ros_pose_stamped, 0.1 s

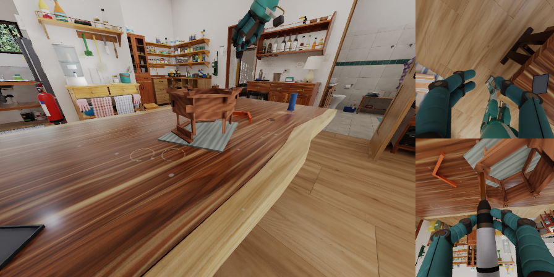R 517 -573 330, 65 -4 -76, 8 100 2, 21, tips 0 -20 145, 12 18 147, -12 19 146. L 419 524 291, 0 0 -100, 55 -83 0, 33, tips 0 26 146, 12 -24 147, -12 -24 146. Base. Head -44 25. Camera 168 -64 235, 65 -63 -42, -70 -72 0
right_pose: {position: {x: 0.5169, y: -0.5734, z: 0.3304}, orientation: {x: 0.041, y: 0.937, z: -0.004, w: 0.347}}
right_gripper: {position: 0.0208}
right_thumb: {thumb_x: 0.0000, thumb_y: -0.0199, thumb_z: 0.1453}
right_index: {index_x: 0.0115, index_y: 0.0175, index_z: 0.1468}
right_middle: {middle_x: -0.0115, middle_y: 0.0185, middle_z: 0.1458}
left_pose: {position: {x: 0.4191, y: 0.5240, z: 0.2910}, orientation: {x: 0.957, y: 0.289, z: -0.002, w: 0.001}}
left_gripper: {position: 0.0331}
left_thumb: {thumb_x: 0.0000, thumb_y: 0.0260, thumb_z: 0.1458}
left_index: {index_x: 0.0115, index_y: -0.0244, index_z: 0.1471}
left_middle: {middle_x: -0.0115, middle_y: -0.0241, middle_z: 0.1463}
base: {forward: 0.0000, left: 0.0000, turn_left: 0.000}
head: {pan: -0.769, tilt: 0.435}

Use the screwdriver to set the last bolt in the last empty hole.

right_pose: {position: {x: 0.5169, y: -0.5734, z: 0.3374}, orientation: {x: 0.041, y: 0.937, z: -0.005, w: 0.347}}
right_gripper: {position: 0.0061}
right_thumb: {thumb_x: 0.0000, thumb_y: 0.0056, thumb_z: 0.1329}
right_index: {index_x: 0.0115, index_y: -0.0013, index_z: 0.1396}
right_middle: {middle_x: -0.0115, middle_y: -0.0052, middle_z: 0.1361}
left_pose: {position: {x: 0.4191, y: 0.5240, z: 0.2919}, orientation: {x: 0.957, y: 0.289, z: -0.001, w: 0.002}}
left_thumb: {thumb_x: 0.0000, thumb_y: 0.0259, thumb_z: 0.1459}
left_index: {index_x: 0.0115, index_y: -0.0245, index_z: 0.1470}
left_middle: {middle_x: -0.0115, middle_y: -0.0240, middle_z: 0.1463}
base: {forward: 0.0000, left: -0.0001, turn_left: 0.000}
